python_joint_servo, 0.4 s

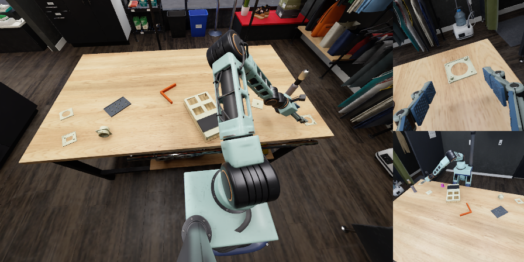R joints -5 67 -51 109 -91 12 -12, 390 -502 828, -5 -86 -51, -100 6 1, 90. Torso joints 305. Base. Camera -13 129 1425, 50 -5 -87, -9 -100 0
arm.servo_j([-0.090, 1.175, -0.897, 1.900, -1.581, 0.202, -0.205])
arm.gripper.move(0.090)
torso.move(0.305)
base.move(0.000, 0.000, 0.000)

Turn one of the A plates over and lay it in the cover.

arm.servo_j([0.039, 1.164, -0.806, 1.897, -2.084, 0.362, 0.198])
arm.gripper.move(0.088)
